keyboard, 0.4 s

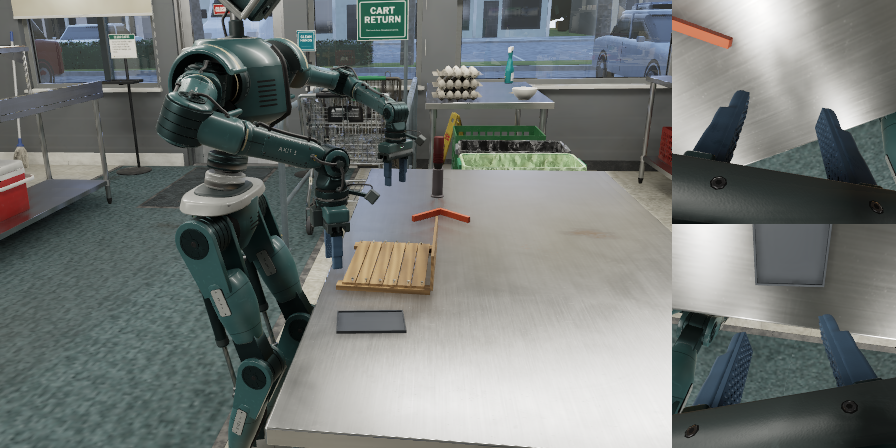R -16 479 1216, 0 100 0, 23 0 -97, 56. L 173 479 1856, 0 100 0, -73 0 -69, 56. Base. Camera 631, -1 32 95, 100 2 0

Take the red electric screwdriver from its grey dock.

B -7 55 -0.9
